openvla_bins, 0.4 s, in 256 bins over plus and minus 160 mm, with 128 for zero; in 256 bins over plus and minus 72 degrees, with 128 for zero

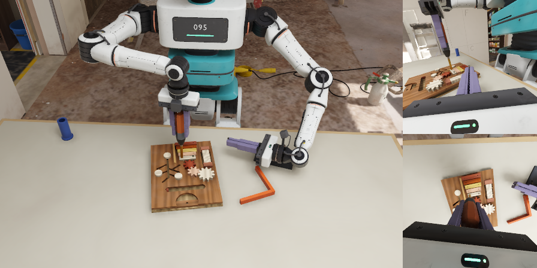R -74 -7 1240, 0 75 66, 97 15 -17, 33. L 110 30 1320, -92 -21 34, 40 -60 69, 2. Base. Camera 975, 0 -75 -66

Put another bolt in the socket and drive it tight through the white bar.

128 128 128 128 128 128 47 128 128 128 128 128 128 8 128 128 128
